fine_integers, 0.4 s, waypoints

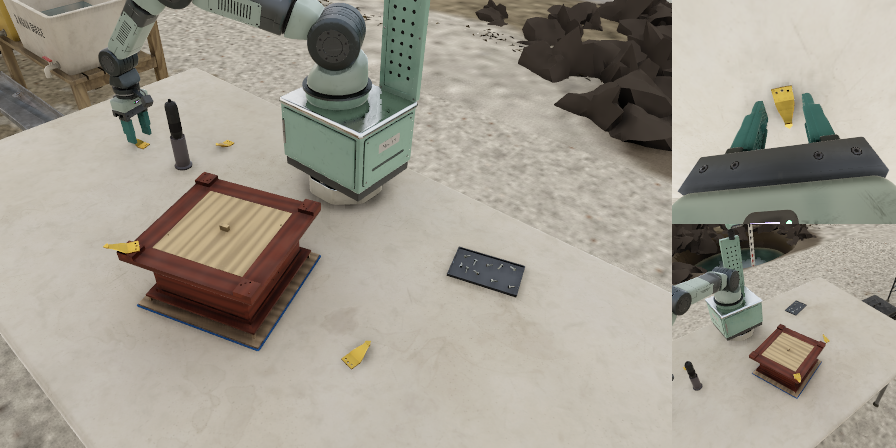R 262 -555 798, 0 0 -100, 97 25 0, 46. Camera 862 762 1583, -56 -52 -64, -68 73 0
26208,-55523,79775,-19236,-24822,-54,4635

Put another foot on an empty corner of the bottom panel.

26102,-55563,77190,-19120,-24910,-46,4635
